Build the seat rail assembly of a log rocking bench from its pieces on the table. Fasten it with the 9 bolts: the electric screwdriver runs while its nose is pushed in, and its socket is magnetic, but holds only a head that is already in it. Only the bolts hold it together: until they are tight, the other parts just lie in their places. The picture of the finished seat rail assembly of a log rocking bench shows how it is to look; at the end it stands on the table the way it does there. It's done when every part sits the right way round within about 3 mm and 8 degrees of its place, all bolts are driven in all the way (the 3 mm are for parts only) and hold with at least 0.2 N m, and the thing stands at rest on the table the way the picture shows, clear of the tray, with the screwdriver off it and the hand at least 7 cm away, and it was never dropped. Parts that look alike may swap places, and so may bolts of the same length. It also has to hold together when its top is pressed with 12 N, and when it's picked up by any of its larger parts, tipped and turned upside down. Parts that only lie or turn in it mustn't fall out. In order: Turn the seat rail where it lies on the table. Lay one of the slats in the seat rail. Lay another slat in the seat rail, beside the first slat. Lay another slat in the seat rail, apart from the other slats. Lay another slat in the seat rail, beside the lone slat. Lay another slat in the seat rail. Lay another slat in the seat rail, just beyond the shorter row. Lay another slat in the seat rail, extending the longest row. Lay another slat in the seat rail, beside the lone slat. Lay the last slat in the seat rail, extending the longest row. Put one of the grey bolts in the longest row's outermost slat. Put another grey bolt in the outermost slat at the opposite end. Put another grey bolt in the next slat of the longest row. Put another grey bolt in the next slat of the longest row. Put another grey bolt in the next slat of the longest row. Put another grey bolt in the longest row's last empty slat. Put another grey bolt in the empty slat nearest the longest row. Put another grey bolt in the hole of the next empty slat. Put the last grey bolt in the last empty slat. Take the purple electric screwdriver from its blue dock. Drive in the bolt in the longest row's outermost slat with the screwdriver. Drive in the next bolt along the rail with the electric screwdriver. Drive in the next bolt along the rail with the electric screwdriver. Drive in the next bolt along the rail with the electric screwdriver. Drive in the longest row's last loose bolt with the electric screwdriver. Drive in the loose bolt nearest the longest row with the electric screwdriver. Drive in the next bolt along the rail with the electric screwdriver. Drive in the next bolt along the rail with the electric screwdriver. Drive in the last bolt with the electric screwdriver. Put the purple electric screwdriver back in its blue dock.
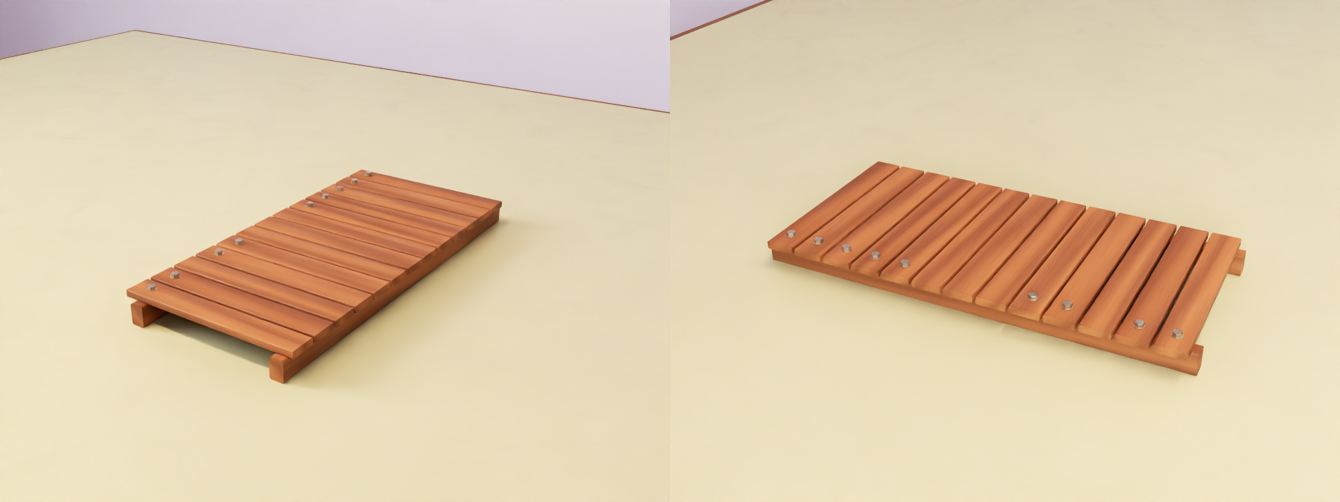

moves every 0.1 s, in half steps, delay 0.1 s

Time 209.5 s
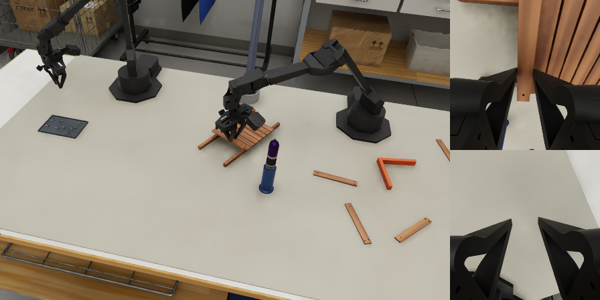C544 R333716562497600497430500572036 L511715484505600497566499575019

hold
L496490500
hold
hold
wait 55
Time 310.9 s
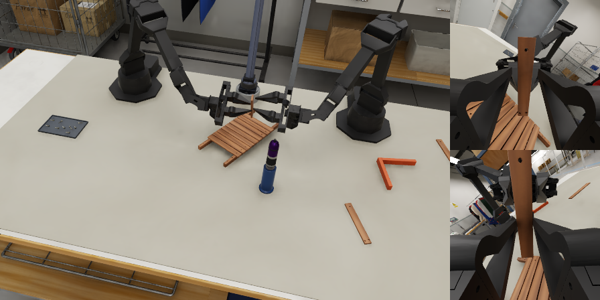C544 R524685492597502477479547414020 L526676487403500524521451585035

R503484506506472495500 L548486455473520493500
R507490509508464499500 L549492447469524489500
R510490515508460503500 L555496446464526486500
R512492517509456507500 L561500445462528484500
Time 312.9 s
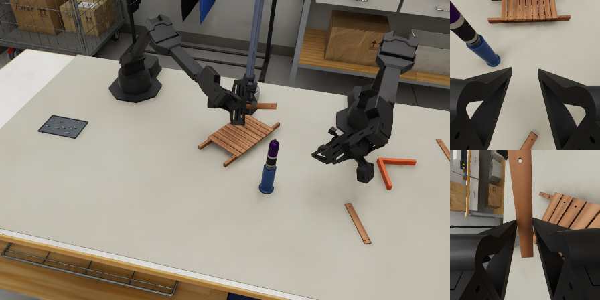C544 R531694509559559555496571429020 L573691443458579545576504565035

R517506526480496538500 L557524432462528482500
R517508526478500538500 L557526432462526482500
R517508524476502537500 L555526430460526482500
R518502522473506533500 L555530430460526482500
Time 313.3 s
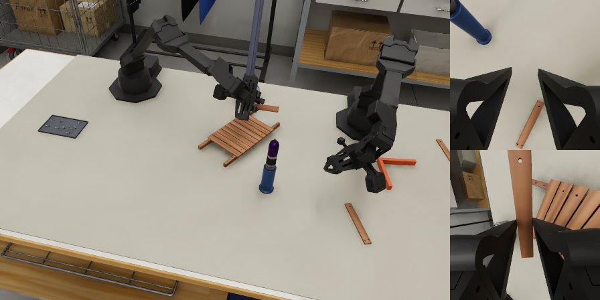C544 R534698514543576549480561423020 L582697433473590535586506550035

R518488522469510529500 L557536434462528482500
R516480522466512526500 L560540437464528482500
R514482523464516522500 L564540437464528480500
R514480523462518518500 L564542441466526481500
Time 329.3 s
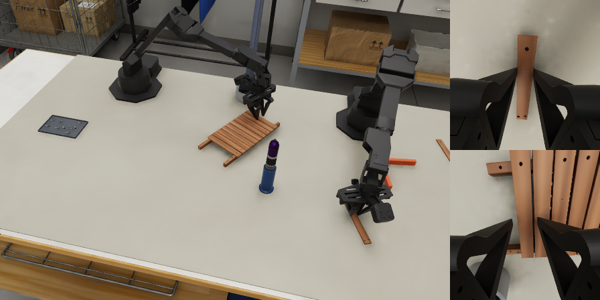C544 R538718525511599494436502423034 L601724415501600501599499517019

R504420481511488489500 L478408502497494510500
R500432478517484488500 L465402514502490516500
R493442475523478488500 L451402529508486523500
R491450475527474485500 L440402544515482527500
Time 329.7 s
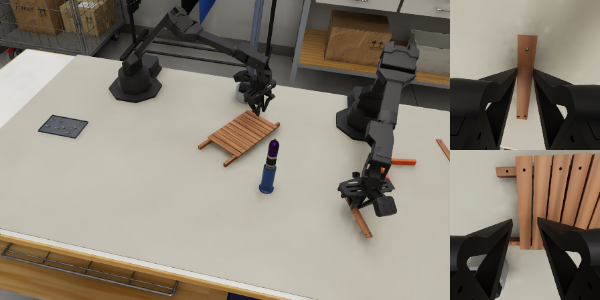C544 R538712524513599503444509418034 L599715417497600505598502521019

R489454473528472481500 L436408557519480530500
R489458473530472479500 L432412565523478532500
R487462473530474475500 L431416568524478534500
R487462475529474473500 L429420572526478534500
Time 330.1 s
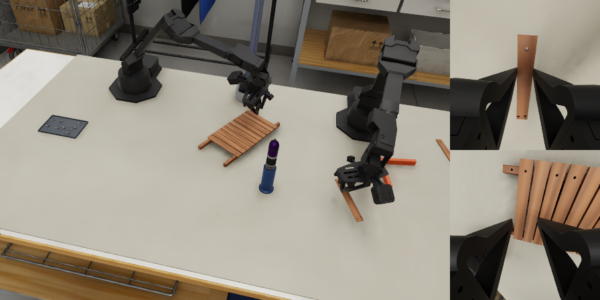C544 R535707520519596521460527412034 L590705427481597518593512534019

R488460477527476469500 L429420572526478534500
R486456479525478465500 L427420570526480534500
R486446479522480462500 L429422572526480534500
R484436480520482458500 L429426576526478534500
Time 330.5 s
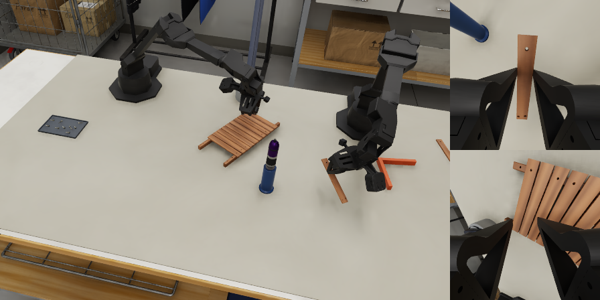C544 R532704516529588539479545413034 L579697438463588530585519548019

R484430478517486454500 L430428578526478536500
R485428475513488452500 L429430576526478536500
R485428473509492449500 L431436572526476536500
R485432475507494449500 L433440569526476534500
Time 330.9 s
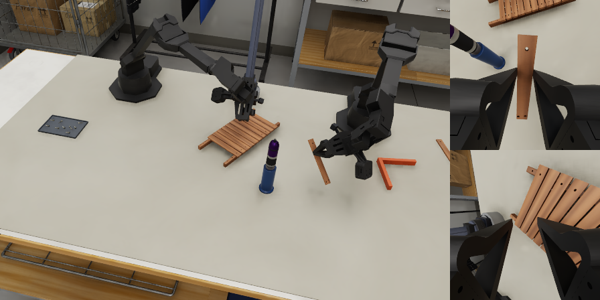C544 R529700513542575551498557418034 L568689450445574538575523562019

R485436475505498447500 L433442569526476536500
R485438473503500447500 L431444572526476536500
R485438473499504448500 L431446572528476535500
R483438472497508448500 L431450572528478535500
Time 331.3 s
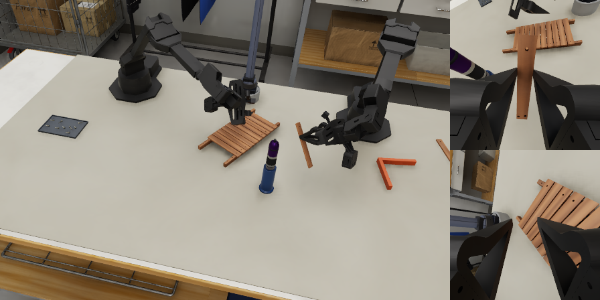C544 R526696509558559556516559421034 L558683461428556541561523575019

R485438471493512448500 L431454570528478535500
R485440471491514449500 L431456568528476535500
R485442473487518451500 L430458566528476535500
R483444474485520451500 L433458567528476535500
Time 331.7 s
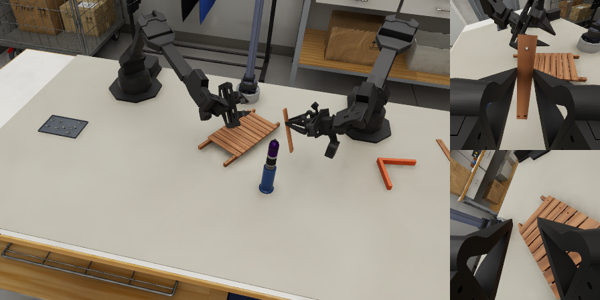C544 R523693505574543552527552419034 L547679472415535539548518586019

R481446474483524453500 L435460567530476535500
R481448474481526456500 L437460569530474535500
R481448474482528460500 L434470561529474531500
R481448474480530462500 L433482553529476525500
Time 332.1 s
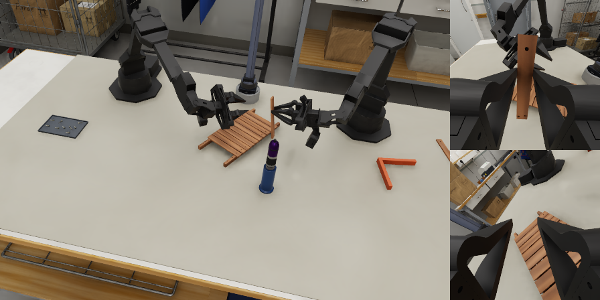C544 R520690502587528540528539412034 L536676483406514532534510594019

R481448476476532464500 L434486541524480520500
R479450476474534466500 L439492528518486514500
R482452478475536470500 L451490515511490511500
R484456478475536472500 L465488508
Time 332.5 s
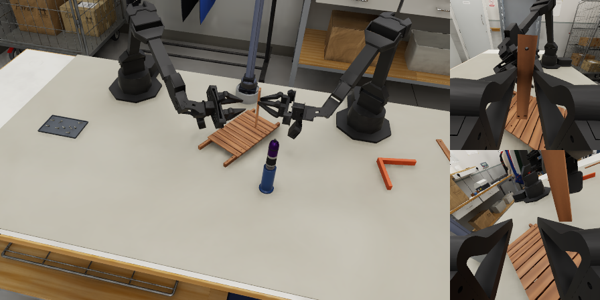C544 R518687499596515523519523405034 L526675490403501524524501597019

R484456478473538477500
R484458478472538479500 L485484495
R482458478472540483500
R484460482474540485500
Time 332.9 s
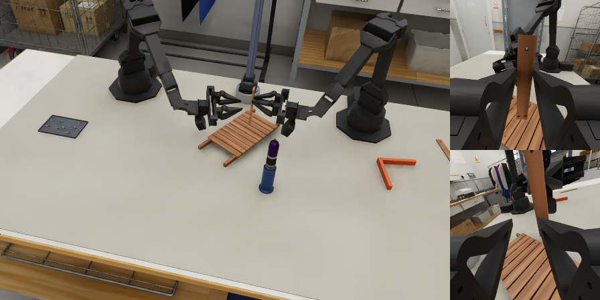C544 R515686495600506502501508400034 L523675491403499522522499597019

R490462483477538488500
R498464484479534492500
R510472485485526495500
R522482484490518497500
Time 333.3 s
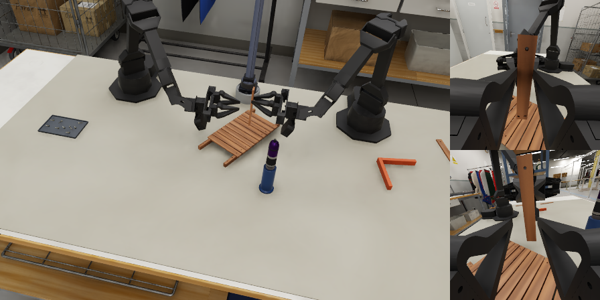C544 R513685492598502481481496402034 L523675491403499522522499597019

R527484487
R529484489496506496500
hold
hold
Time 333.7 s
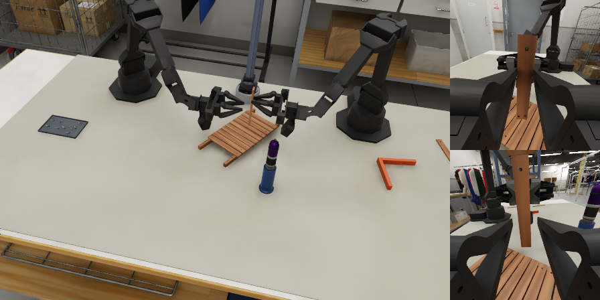C544 R517684490597502475475494403034 L523675491403499522522499597019

R508484495
hold
R506484495
hold
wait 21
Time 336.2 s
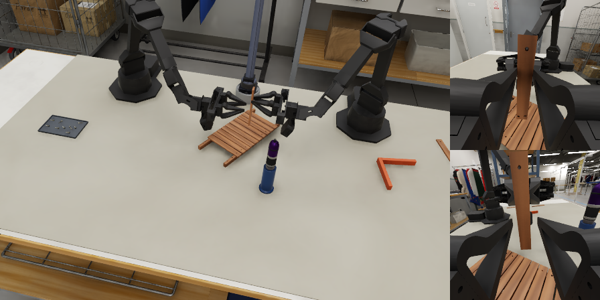C544 R518685490597502475475494403034 L523675491403499522522499597019

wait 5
R508484497
R512486497
R518486496498502498500
R524486496
R528486495
R528486497496502498500
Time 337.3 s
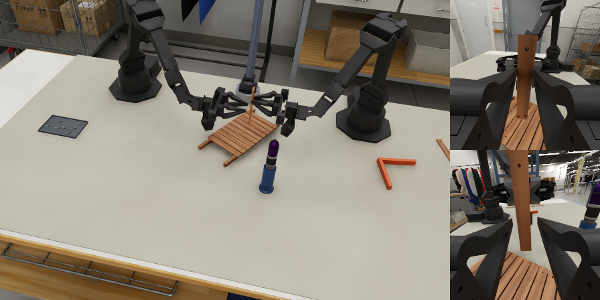C544 R520685490597502474474494404034 L523675491403499522522499597019

R524486498
R520486496498502496466
R514484497498502496500
hold
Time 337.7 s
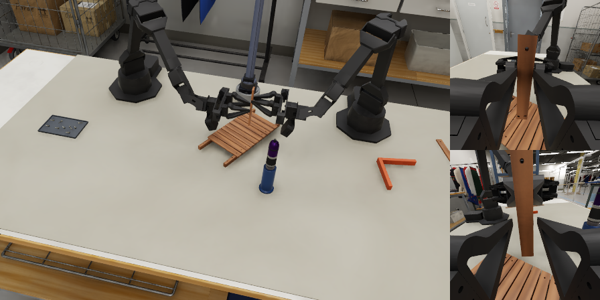C544 R522685490596502474474494404029 L523675491403499522522499597019

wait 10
R506484499
hold
hold
L498482500
L504478502496500504500
L508474503497500506516
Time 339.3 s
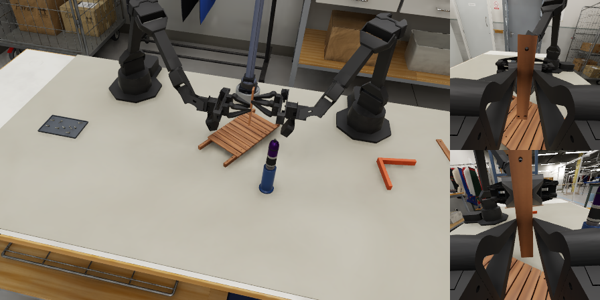C544 R523685489596502473473494404020 L523675491402499522522499598019

hold
hold
hold
R502480500 L510476499
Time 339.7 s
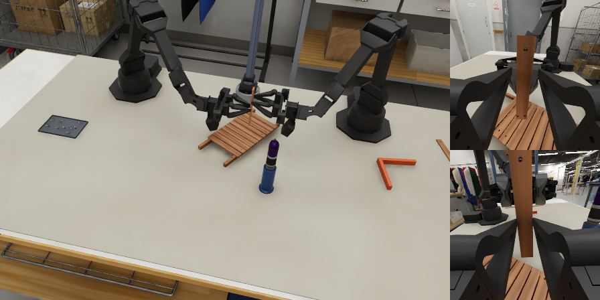C544 R523685490596502473473494404020 L523675491403499522522500597035

R496472502497498494500 L522478496498498504500
R490470501499494494500 L542478494500496500500
R486478497502488496500 L563480489504492496500
R481482492506482497500 L583480489507488491500
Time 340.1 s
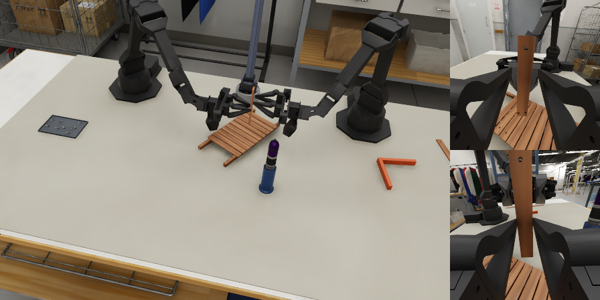C544 R522685490597502475475495403020 L527675491402500521521498598035

R481484488510474499500 L602482491510482485500
R482488486514468503500 L614486496514478480500
R482494486515464507500 L623492501518476476500
R483498488515464512500 L627498501518474476500
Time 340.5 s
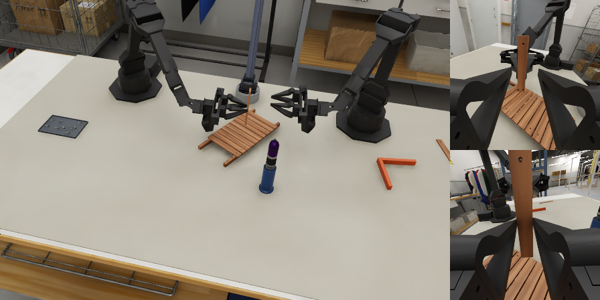C544 R519685489599505489489505401020 L543674489401508512511488599035

R483498490516464516500 L631502498517474474500
R485498490516466520500 L630504497515474474500
R485500490514468523500 L626506497515474474500
R485502488515470527500 L625510499513474472500
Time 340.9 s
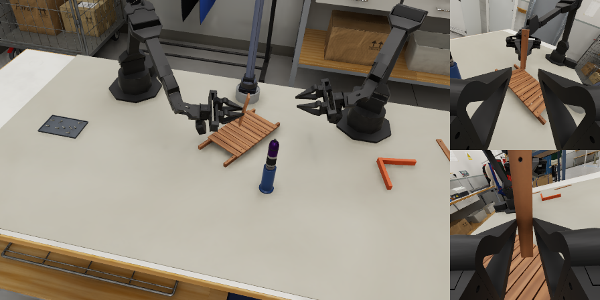C544 R516687488598516509507518402020 L564675489402522499494474596035

R483502488513474529500 L625516499515474472500
R483502488511476533500 L626522497515474470500
R483502488510480535500 L626522493515472468500
R483504490510484537500 L626520493517472466500
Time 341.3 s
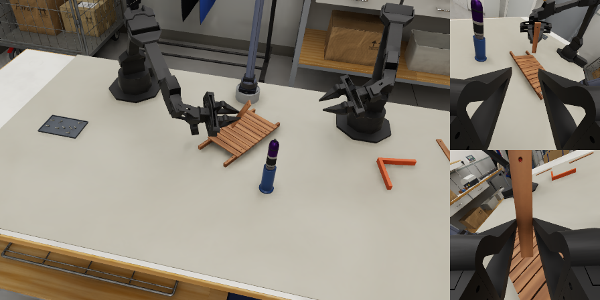C544 R514690487592531526516531406020 L584677487408537487474467591035

R483506492508486539500 L626520493521472466500
R485506492506490542500 L626518491521472468500
R485504492502494542500 L626516491523472469500
R487504491500498542500 L626516493523472469500
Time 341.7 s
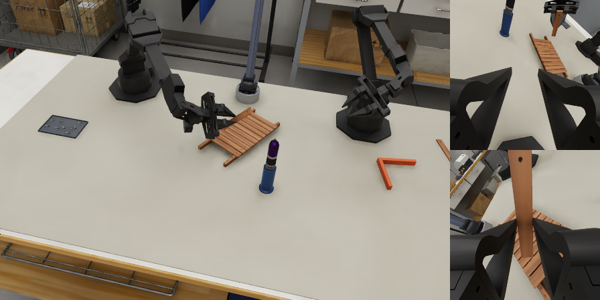C544 R510693485580549534513542410020 L604682486420556478453463580035

R487504493498500542500 L624516497523472471500
R487500493496504543500 L624518497523472471500
R487490491492506539500 L626518497521472472500
R489482489488510537500 L628520497521472472500
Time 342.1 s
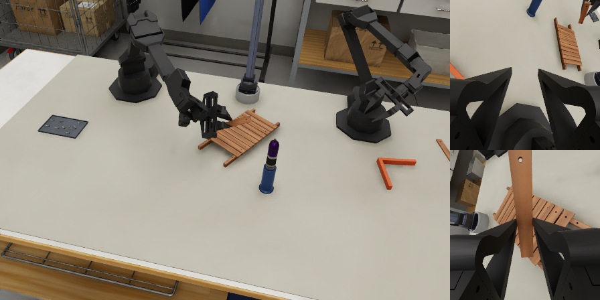C544 R508696484566567534499546411020 L624686486434570475435462565035

R491482489486514536500 L628522497521472472500
R491484491484516536500 L630524497521472472500
R491484491481518534500 L630528495521472470500
R489482491479520532500 L632530494521472470500
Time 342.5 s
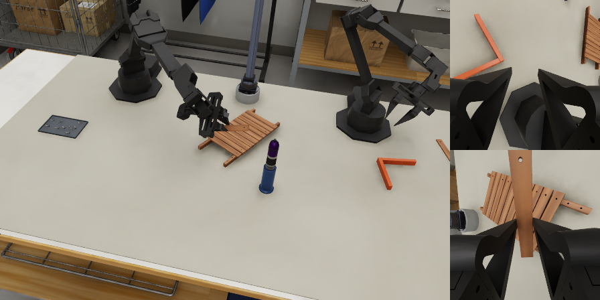C544 R505700483552580529484543411020 L641690486446581476422464551035

R489480489477522531500 L630530497521472470500
R489480489477524529500 L630532497521472470500
R489484491475526529500 L628534497521474470500
R489484491474526525500 L628534495521474470500
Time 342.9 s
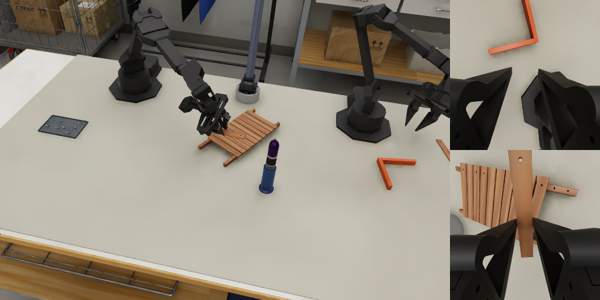C544 R502704482535593516461529412020 L663696486465592481409472531035

R491484491472528523500 L630534491519474470500
R491484491472526519500 L631534488519474470500
R493488491472524517500 L635536488519474470500
R495498492475520513500 L633538488519476470500
